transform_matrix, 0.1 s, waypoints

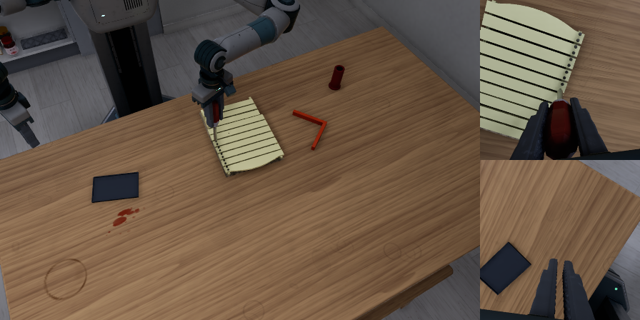R 484 -400 217, 0 0 -100, -94 -35 0, 10. L 590 127 151, 1 1 -100, 36 -93 0, 32. Base. Camera 1363 -197 1133, -50 27 -82, 46 89 2
right matrix: 0.348 -0.938 -0.004 0.484 -0.938 -0.348 0.002 -0.400 -0.003 0.003 -1.000 0.217; gripper: 0.010
left matrix: 0.935 0.355 0.011 0.590 0.355 -0.935 0.005 0.127 0.012 -0.001 -1.000 0.151; gripper: 0.032
base: 0.000 0.000 0.000

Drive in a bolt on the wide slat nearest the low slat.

right matrix: 0.348 -0.937 -0.003 0.484 -0.937 -0.348 0.002 -0.399 -0.003 0.002 -1.000 0.217; gripper: 0.009
left matrix: 0.934 0.356 0.011 0.592 0.356 -0.935 0.000 0.127 0.010 0.004 -1.000 0.149; gripper: 0.000
base: 0.000 -0.001 0.000
